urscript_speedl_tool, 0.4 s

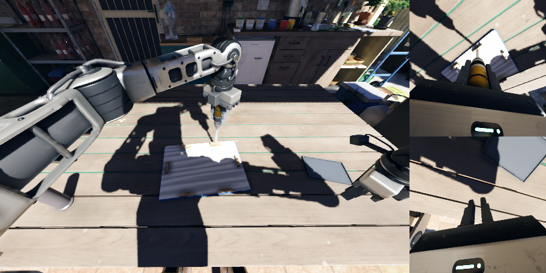R 403 384 143, 0 100 0, 87 0 49, 14. L 49 315 383, -1 100 0, 71 1 -70, 32. Base. Head 1 47. Camera 476, 0 73 68, 100 0 0

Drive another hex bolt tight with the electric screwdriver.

speedl(in_tool([0.000, 0.000, 0.000, 0.00, 0.00, 0.00]), a=5) # right
rq_move(222) # right
speedl(in_tool([0.000, -0.001, 0.010, 0.00, 0.00, 0.00]), a=5) # left
rq_move(208) # left
set_base([0.000, 0.000, 0.000])
set_head([0.00, 0.00])
